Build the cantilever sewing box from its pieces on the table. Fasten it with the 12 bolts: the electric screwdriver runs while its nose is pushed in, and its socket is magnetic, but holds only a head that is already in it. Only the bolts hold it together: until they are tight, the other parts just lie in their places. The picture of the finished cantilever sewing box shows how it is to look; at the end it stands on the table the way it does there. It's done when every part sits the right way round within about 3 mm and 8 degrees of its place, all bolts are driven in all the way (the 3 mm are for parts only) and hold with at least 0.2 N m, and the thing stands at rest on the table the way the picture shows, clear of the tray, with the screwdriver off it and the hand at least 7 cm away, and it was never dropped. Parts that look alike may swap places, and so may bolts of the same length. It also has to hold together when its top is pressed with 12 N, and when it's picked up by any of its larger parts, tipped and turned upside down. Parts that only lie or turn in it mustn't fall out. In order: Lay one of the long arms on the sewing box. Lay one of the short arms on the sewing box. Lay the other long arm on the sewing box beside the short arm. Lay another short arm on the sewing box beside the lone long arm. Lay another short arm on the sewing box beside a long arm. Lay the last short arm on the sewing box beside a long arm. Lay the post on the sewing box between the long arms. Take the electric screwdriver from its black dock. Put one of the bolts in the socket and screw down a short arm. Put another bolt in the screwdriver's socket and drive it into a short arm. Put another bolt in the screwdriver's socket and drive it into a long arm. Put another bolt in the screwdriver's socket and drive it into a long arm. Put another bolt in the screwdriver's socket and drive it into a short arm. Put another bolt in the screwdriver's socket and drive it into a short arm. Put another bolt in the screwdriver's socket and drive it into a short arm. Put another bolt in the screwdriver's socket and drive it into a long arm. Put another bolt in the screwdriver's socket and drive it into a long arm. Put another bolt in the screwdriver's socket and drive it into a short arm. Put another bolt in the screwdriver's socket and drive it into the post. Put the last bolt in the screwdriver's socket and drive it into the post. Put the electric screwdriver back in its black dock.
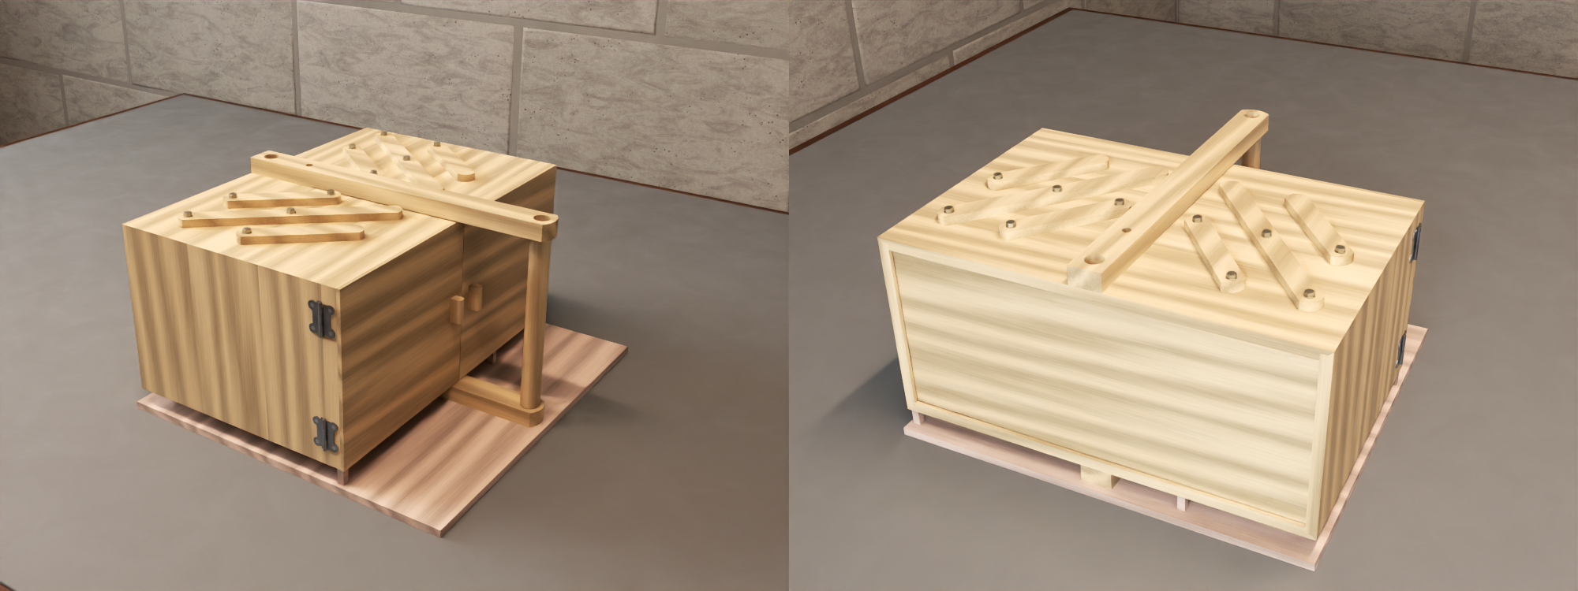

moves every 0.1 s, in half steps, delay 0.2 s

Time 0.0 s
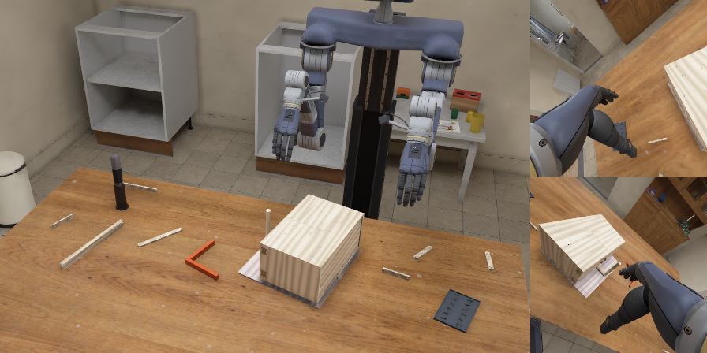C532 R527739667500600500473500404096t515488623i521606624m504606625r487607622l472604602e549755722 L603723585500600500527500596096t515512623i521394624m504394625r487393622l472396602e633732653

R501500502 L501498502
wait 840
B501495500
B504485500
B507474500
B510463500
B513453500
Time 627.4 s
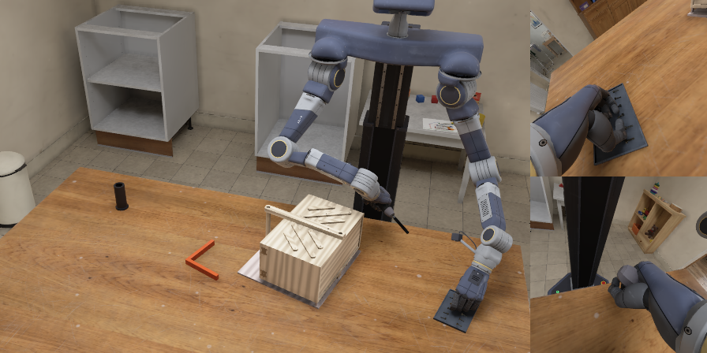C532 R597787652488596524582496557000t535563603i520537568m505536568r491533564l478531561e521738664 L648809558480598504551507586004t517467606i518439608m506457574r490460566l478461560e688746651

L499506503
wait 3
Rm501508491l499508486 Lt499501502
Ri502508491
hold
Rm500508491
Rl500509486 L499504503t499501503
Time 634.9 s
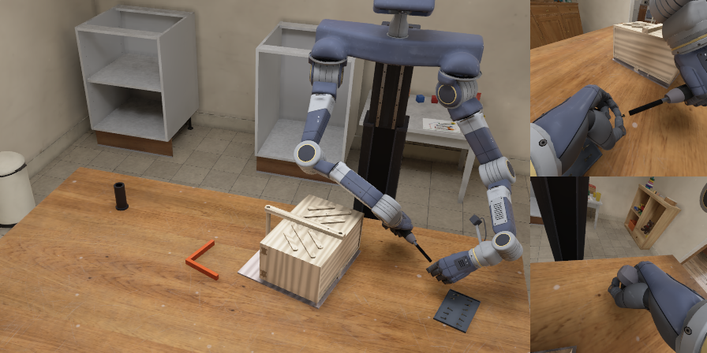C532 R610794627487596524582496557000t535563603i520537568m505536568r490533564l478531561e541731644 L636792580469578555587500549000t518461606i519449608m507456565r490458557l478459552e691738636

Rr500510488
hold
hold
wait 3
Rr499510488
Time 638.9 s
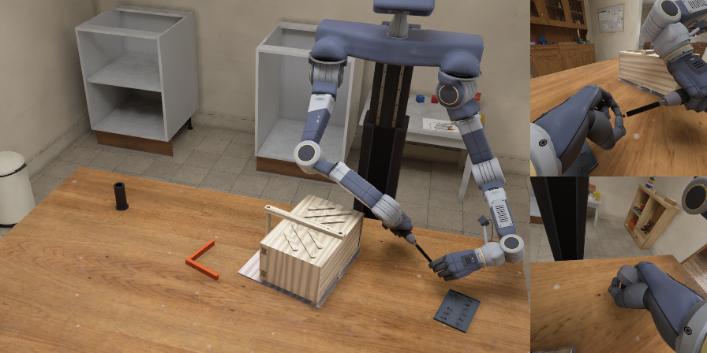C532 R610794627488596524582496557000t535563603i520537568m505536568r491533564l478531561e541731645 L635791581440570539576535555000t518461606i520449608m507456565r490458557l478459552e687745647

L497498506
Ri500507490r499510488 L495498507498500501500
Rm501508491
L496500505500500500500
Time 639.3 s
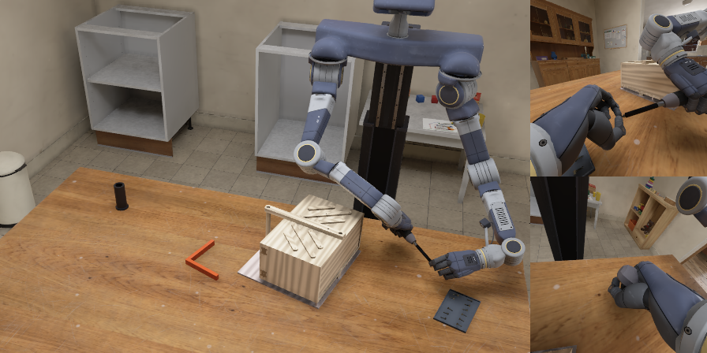C532 R610794627488596524582496557000t535563603i520537568m505536568r490533564l478531561e541731645 L634790582434566535572543555000t518461606i520449608m507456565r490458557l478459552e686746648

hold
Rm500508491 L498500504499500498500
L498498504495498496500
L499498505493496495500
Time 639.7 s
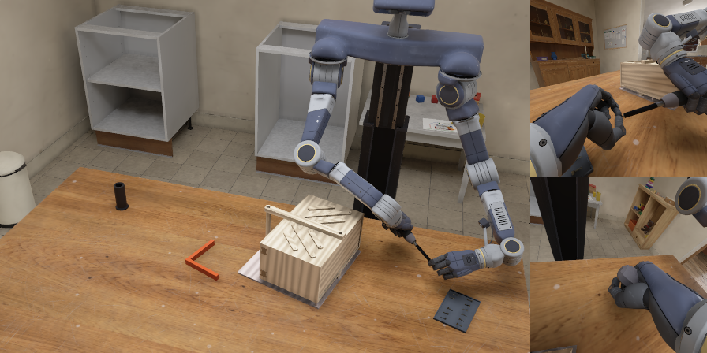C532 R610794627487596524582496557000t535563603i520537568m506536568r490533564l478531561e541731645 L634791582434567534572543555000t518461606i520449608m507456565r490458557l478459552e686747649

Rr500510488 L499498505489494493500
Ri501508491 L499496505488494491500
L499496505487494489500
L499498505487492489500e494508529
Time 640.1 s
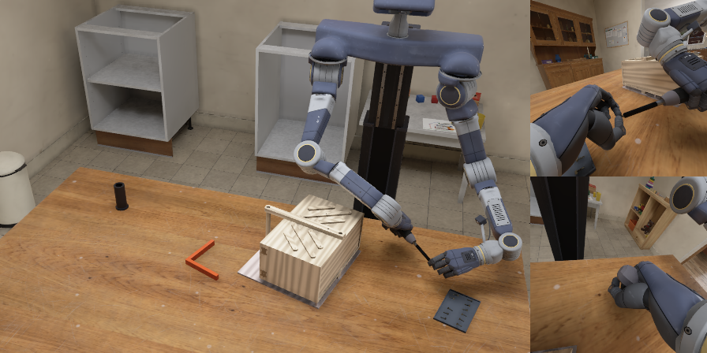C532 R610794627487596524582496557000t535563603i520537568m506536568r491533564l478531561e541731645 L634790582436572527572543555000t518461606i520449608m507456565r490458557l478459552e684749654

L499496505488492491500
Rm499508491r499510488 L499494503488494495500
L498498504491496501500
hold
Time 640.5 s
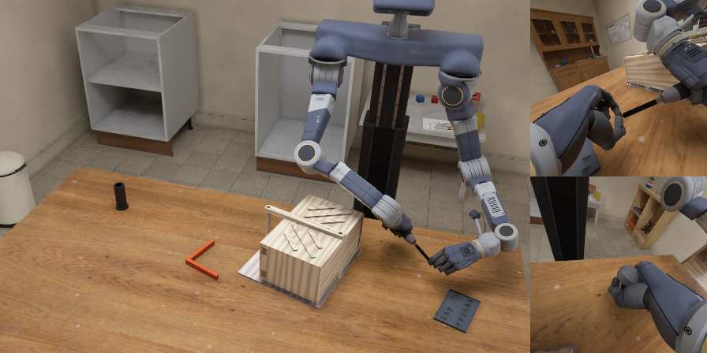C532 R610794627487596524582496557000t535563603i520537568m506536568r491533564l478531561e541731644 L634790582440578516571544555000t518461606i520449608m507456565r490458557l478459552e682751661

L499500503501502495500
L498498501506504490500
L498498501506502490500i500503499
Rl500508487
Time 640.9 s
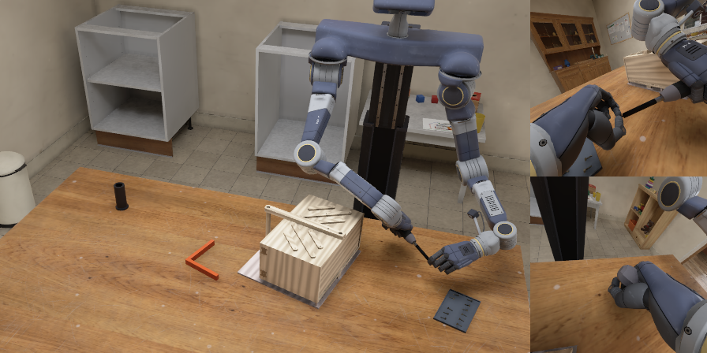C532 R610794627487596525582496557000t535563603i520537568m505536568r491533564l478531561e541731644 L634790582442580517573541554000t518461606i520449608m507456565r490458557l478459552e682751661

Rm500508491 L502498499498500501500
L503500498496500505500
L502500496497498506500
L501502497
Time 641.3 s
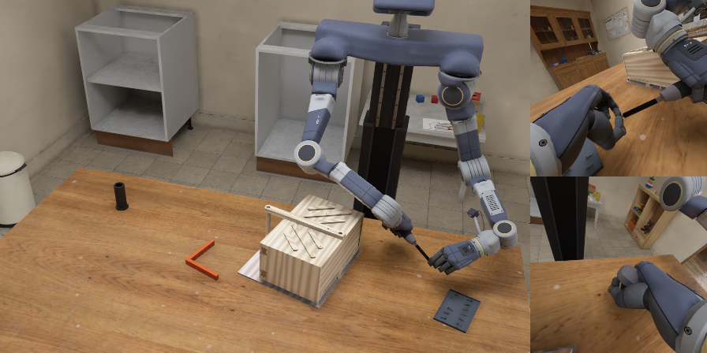C532 R610794627487596525582496557000t535563603i520537568m505536568r491533564l478531561e541731644 L635790581443581517574541554000t518461606i519449608m507456565r490458557l478459552e683750660

Ri502507490l500508486 L500498500
L501496502498500501500
hold
L499500503
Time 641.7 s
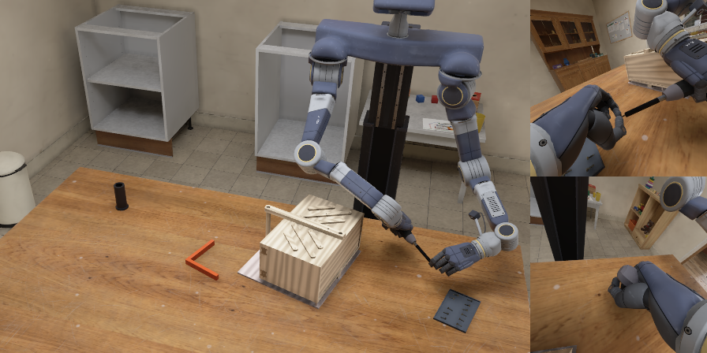C532 R610794627487596525582496557000t535563603i520537568m505536568r491533564l478531561e541731644 L635790581441579516572543554000t519461606i519449608m507456565r490458557l478459552e683750660

hold
Ri501508491
hold
hold
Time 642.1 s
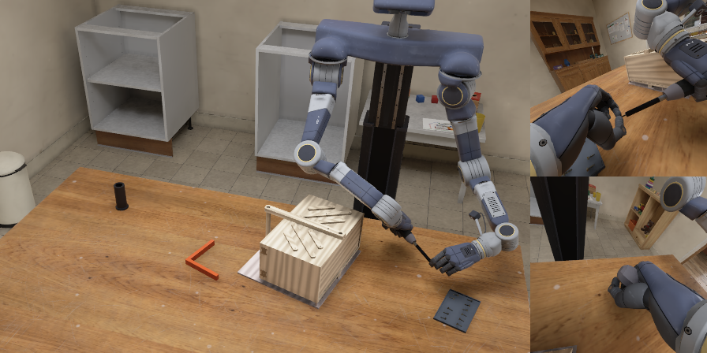C532 R610794627487596525582496557000t535563603i520537568m505536568r491533564l478531561e541731644 L635790581441579515572543554000t518461606i519449608m507456565r490458557l478459552e683750660

hold
Ri500508491
hold
Rm501508492
Rl501508486
hold
Rm500508491
hold
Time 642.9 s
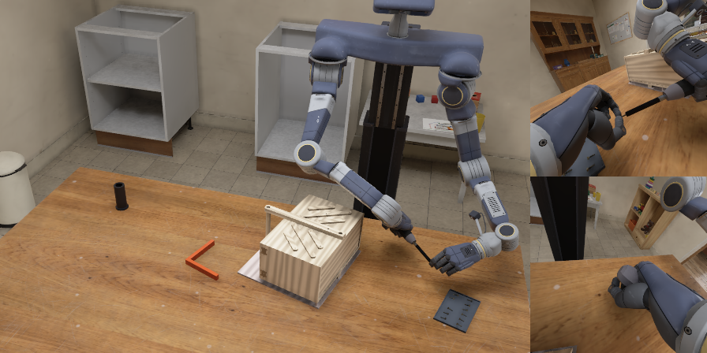C532 R610794627487596525582496557000t535563603i520537568m506536569r491533564l478531561e541731644 L635790581441579515572543554000t518461606i519449609m507456565r490458557l478459552e683750660

hold
Rr498510488
hold
hold
Ri501507491m499508491r499510488
hold
hold
Rl500508486
hold
hold
Rm500508491
hold
Rr500510488
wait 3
Rl499510485
Ri501507490r499510488
hold
